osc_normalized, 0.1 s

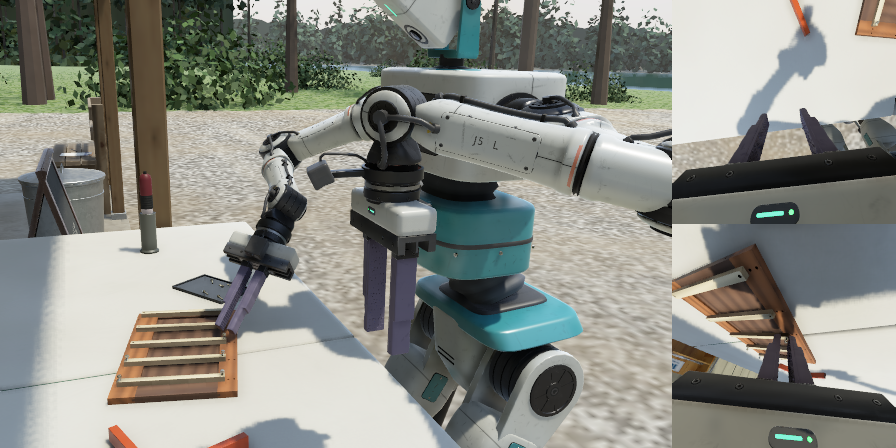R 452 -59 798, 56 45 -70, -73 67 -16, 13. L 341 330 938, 0 0 -100, 0 -100 0, 56. Base. Camera 656 948 1257, -36 -90 -26, -93 37 2

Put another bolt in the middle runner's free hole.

[-0.004, -0.036, 0.038, 0.040, 0.070, -0.047, 0.69, 0.000, 0.000, 0.000, 0.000, 0.000, 0.000, 0.13, 0.000, 0.000, 0.000]
